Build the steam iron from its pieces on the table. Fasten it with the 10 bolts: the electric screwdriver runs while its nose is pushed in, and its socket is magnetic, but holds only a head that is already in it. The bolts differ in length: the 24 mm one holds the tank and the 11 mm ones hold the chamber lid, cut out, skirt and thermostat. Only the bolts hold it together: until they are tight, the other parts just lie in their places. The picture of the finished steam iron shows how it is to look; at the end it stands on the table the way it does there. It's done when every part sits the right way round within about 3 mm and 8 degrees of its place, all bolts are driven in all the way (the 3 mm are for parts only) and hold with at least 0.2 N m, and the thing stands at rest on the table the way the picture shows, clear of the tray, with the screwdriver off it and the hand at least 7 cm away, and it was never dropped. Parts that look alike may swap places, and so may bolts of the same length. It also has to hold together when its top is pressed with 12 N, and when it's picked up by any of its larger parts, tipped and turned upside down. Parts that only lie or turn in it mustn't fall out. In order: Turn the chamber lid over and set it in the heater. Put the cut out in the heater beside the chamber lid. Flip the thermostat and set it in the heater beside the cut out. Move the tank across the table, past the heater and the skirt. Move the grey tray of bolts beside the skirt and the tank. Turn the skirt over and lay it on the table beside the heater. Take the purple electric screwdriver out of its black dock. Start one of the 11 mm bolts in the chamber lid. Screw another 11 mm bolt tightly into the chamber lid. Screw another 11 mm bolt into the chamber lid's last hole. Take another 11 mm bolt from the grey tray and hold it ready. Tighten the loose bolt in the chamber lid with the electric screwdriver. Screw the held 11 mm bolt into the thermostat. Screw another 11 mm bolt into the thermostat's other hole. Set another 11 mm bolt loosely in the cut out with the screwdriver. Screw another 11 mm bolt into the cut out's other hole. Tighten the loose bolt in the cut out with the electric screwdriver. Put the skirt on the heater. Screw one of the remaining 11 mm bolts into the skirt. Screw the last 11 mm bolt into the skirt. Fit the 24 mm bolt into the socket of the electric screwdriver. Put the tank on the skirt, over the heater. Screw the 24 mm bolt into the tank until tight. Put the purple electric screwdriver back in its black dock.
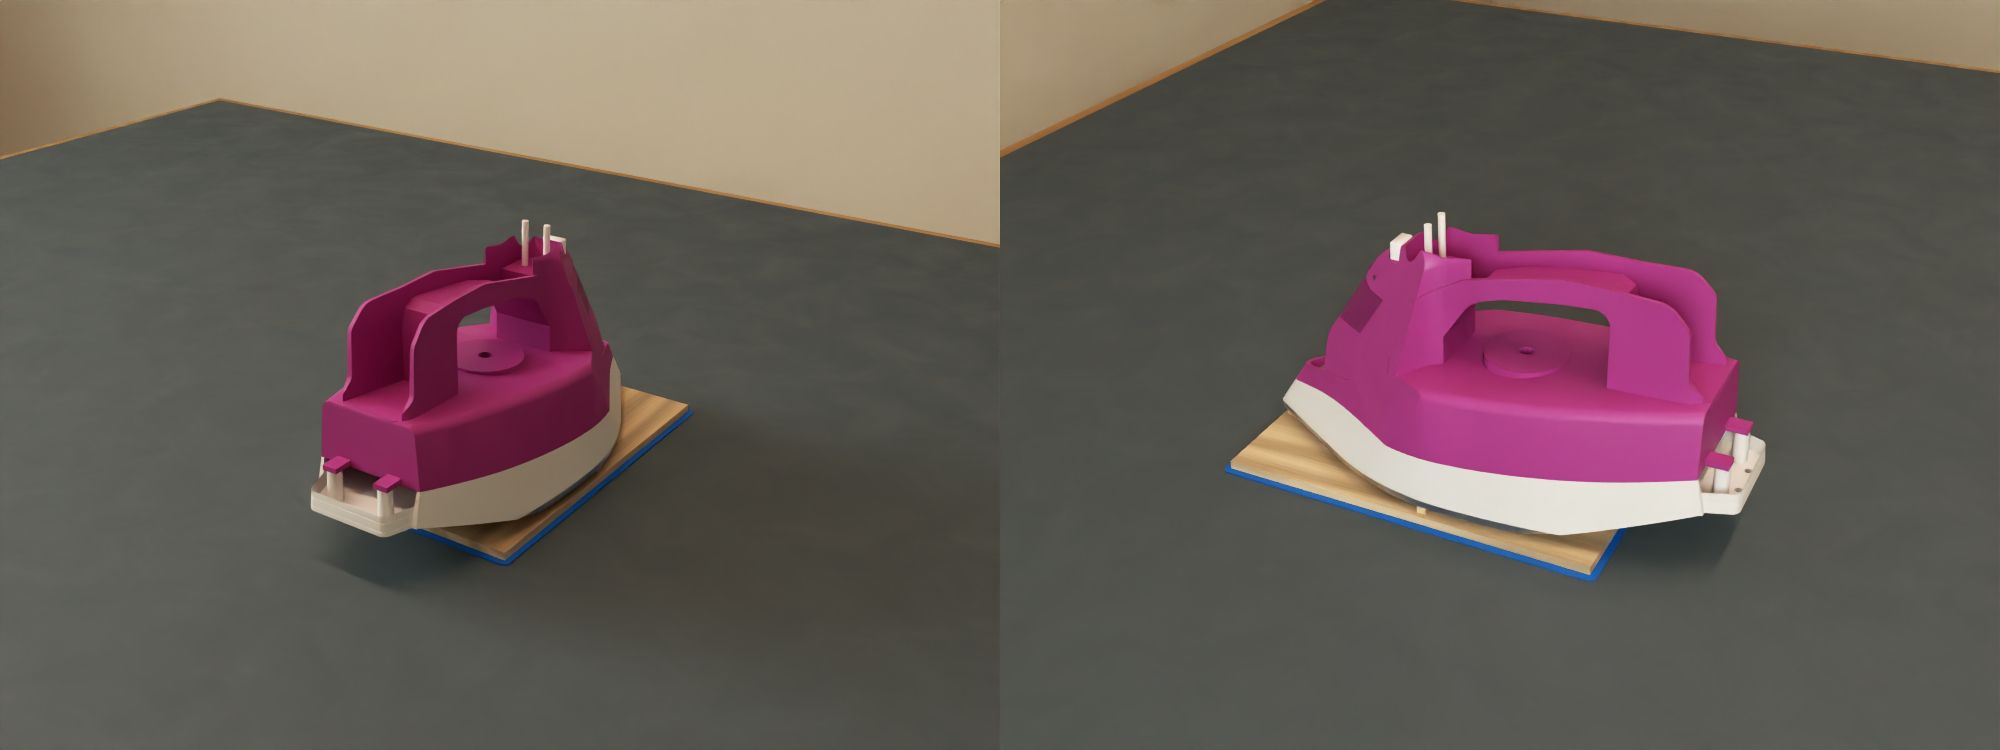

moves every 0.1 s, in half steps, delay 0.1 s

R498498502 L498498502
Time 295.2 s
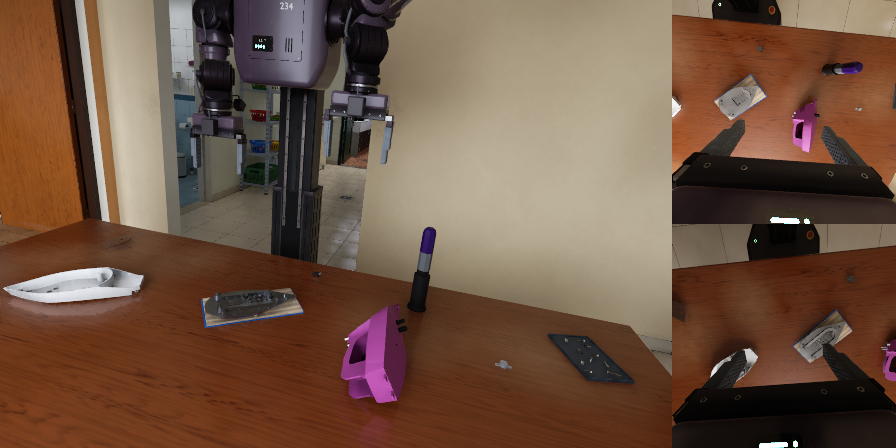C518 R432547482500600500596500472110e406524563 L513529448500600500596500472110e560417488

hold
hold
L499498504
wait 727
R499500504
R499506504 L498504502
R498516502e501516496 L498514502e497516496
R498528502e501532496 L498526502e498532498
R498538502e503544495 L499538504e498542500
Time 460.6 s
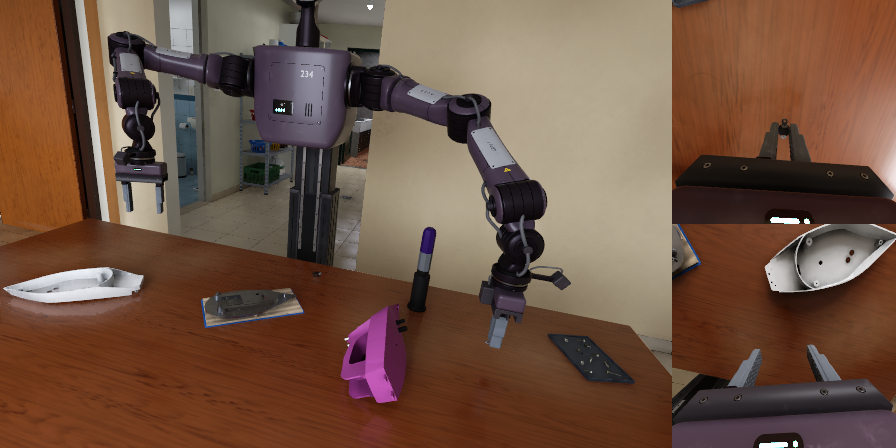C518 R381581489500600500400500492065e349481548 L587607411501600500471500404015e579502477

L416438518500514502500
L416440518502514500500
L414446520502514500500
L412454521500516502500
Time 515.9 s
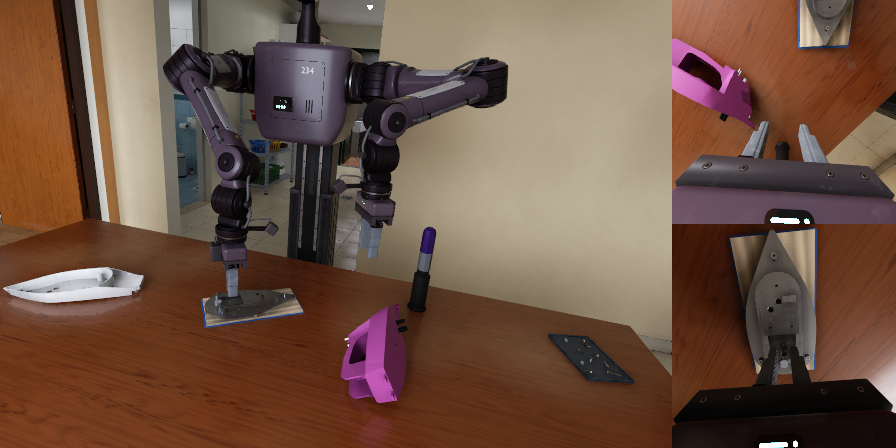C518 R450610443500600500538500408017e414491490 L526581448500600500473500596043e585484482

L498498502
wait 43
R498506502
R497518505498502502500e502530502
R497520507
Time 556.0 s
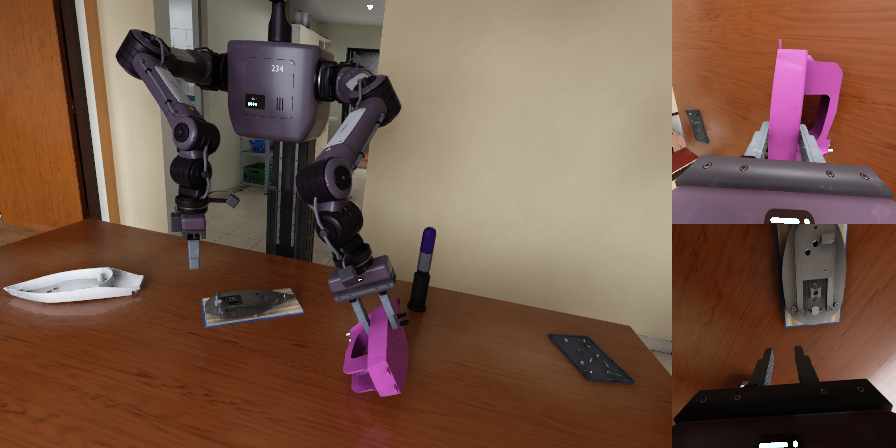C518 R424596452499600500537500407030e382484498 L531597400545589493413546518039e522498466

R409478559 L489444508494502503500
R410478561 L470434516487504508500
R412478561 L449426525478508515500
R412478561 L436422529474510518500
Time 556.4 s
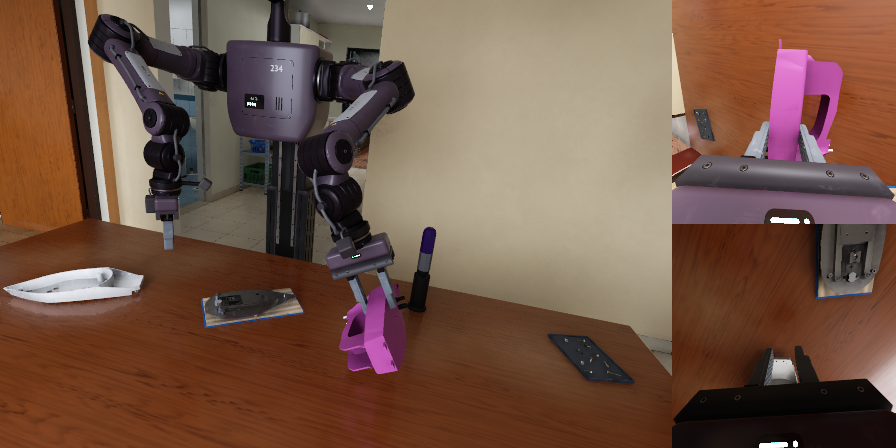C518 R405591464499600500537500407030e362476507 L527586402543590487412544517039e531489468

R410478563e423494568 L430422530472510518500
R408480562 L425426529471510520500
R407482560e427512585 L422432531469512523500
R411480559e431520595 L416446536467514525500
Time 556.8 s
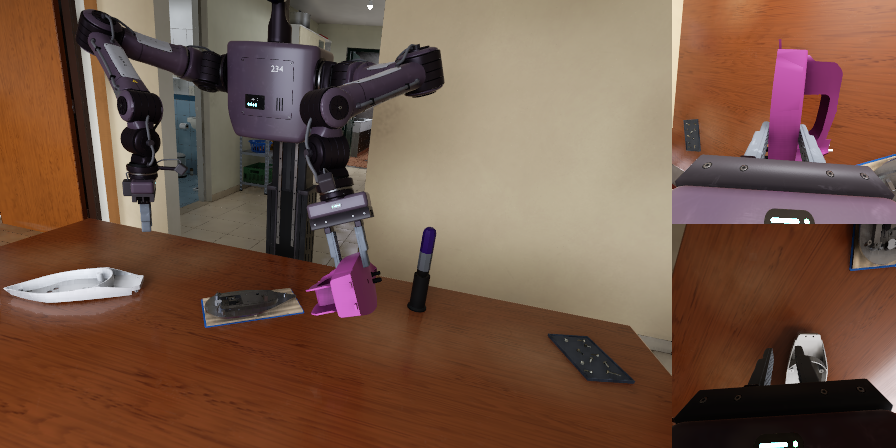C518 R385587477499600499537500407030e345473522 L513570408527589465408535516039e547481475

R414478561e439524598 L409462541466514529500
R421478554e452522590 L403474540464516531500
R434484546e466522576 L399486541464516533500
R452490533 L399494543465516535500
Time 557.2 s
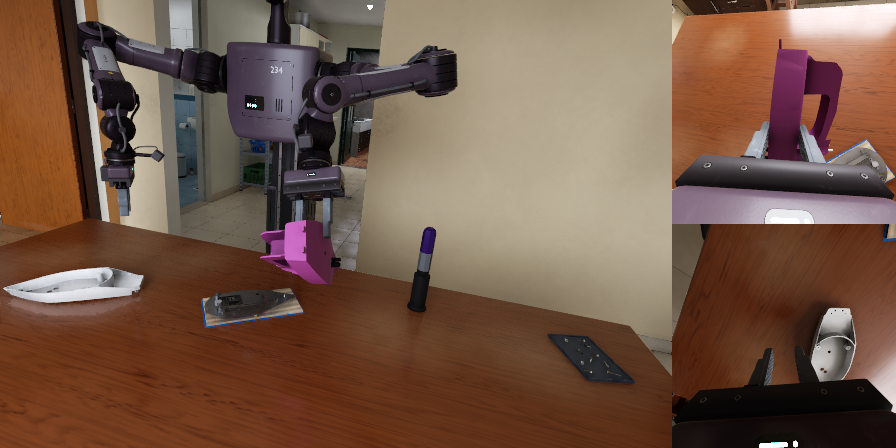C518 R366582489499600499538500407030e331477545 L493561416504580440404519519039e557481482

R472492518502502500504 L405494544467516535500
R500488500503508493500 L422494537474514530500e518542516
R519486489502512488500e503500492 L438494531479510525500
R524486484504514483513 L443494528481510523500e500526500
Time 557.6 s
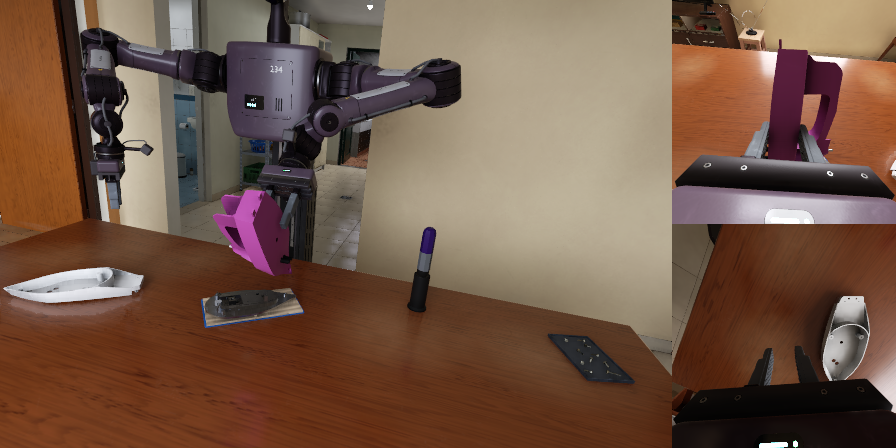C518 R360580494502600501535500406030e328480553 L472559424479561424404501527039e561488486

R530484482503518479500e504494483 L443494526479510521500
R535482479505522475500 L445504528481510521500e470530474
R538476472504524473500 L445500526481508523500e459544467
R541480474506526471500 L450512529483508521500e449560465
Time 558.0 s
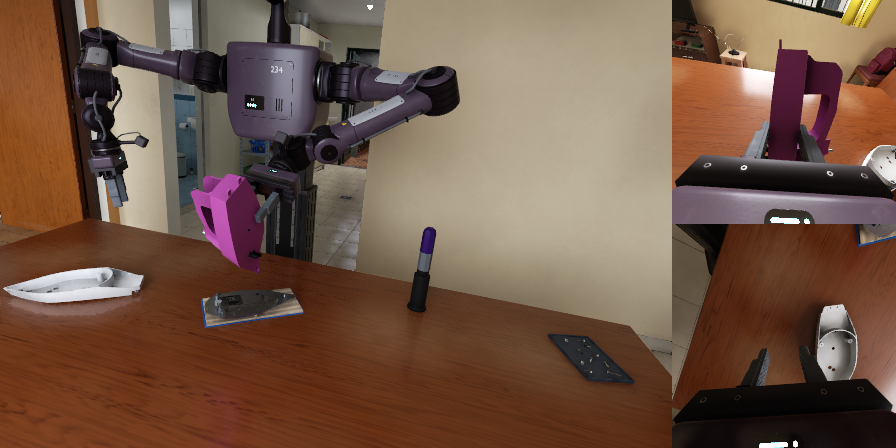C518 R366576489517599502522498402043e328479552 L459558430464545418407489534039e558491483

R550468465503530465500 L440510531479512525500e434576465
R557462458500536458513 L433514538478512531500e428598478
R562460453497542452500 L429516542477512534500e431616498
R567454446493544449500 L430516544477510534500e440620519
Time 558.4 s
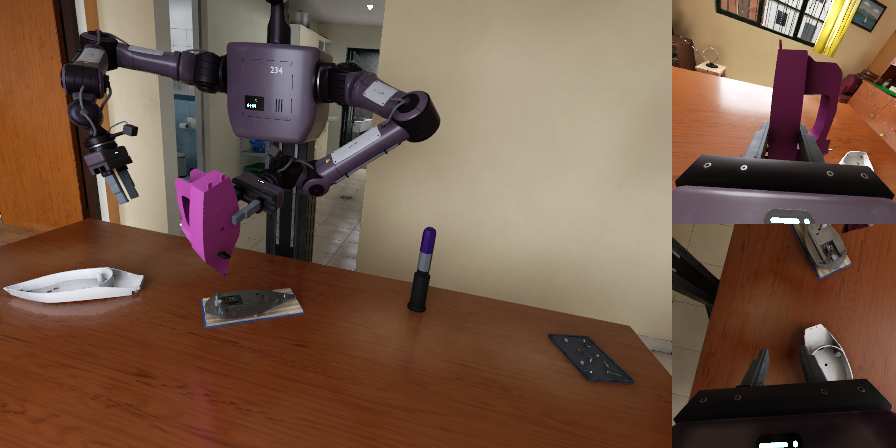C518 R377571481542591498498498400043e328482552 L446561436451526417413476544039e546508477

R570450441488546447500 L441514539480508529500e456600531
R570446438482548446500 L460510528487508520500e472568528
R572450435479548449500 L480504515492506513500
R571454433477544453500 L495500507
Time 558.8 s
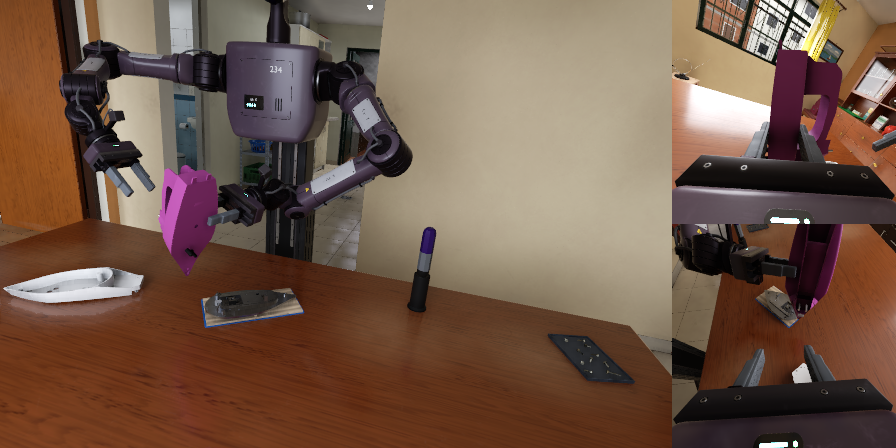C518 R391560468569567472464498407056e326488559 L433565444443503418422467553039e536529482

R566472440483534464500
R560498451489520481500
R552512464495508493500
R537514477
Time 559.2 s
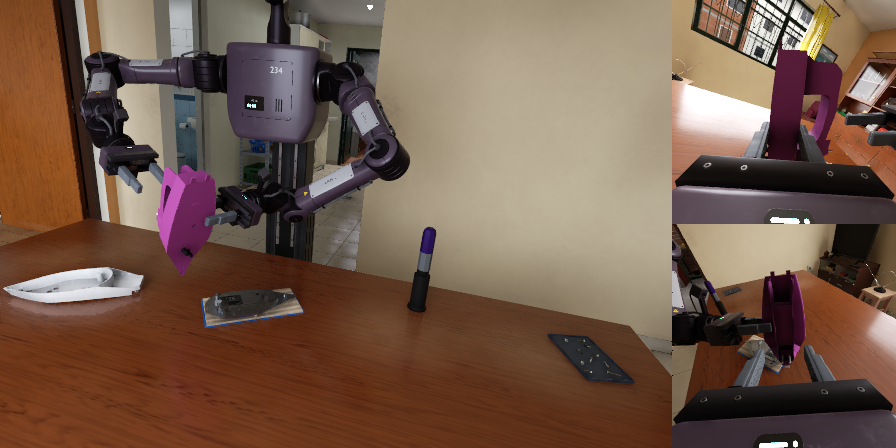C518 R405555455573544448442500419056e327495557 L432565445442501419424465555039e535531483

R521510489
L501496504
hold
hold
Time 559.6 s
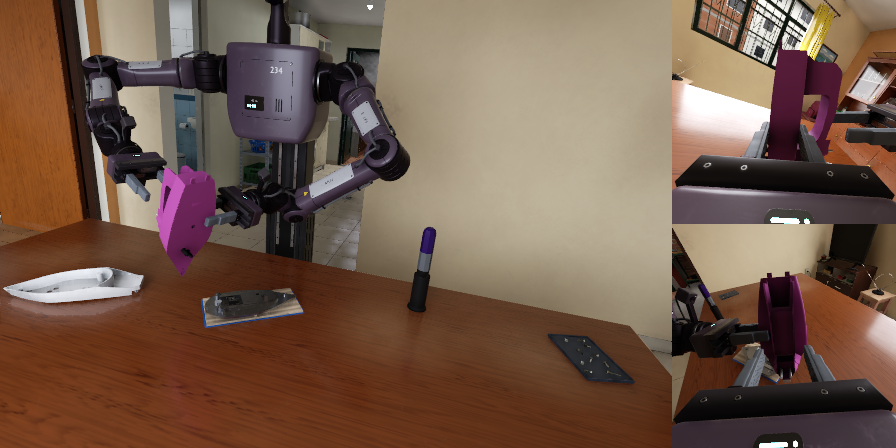C518 R410557451573542447441500419056e328497552 L432565445442501419424465555039e535531482

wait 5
R502498502
hold
hold
hold
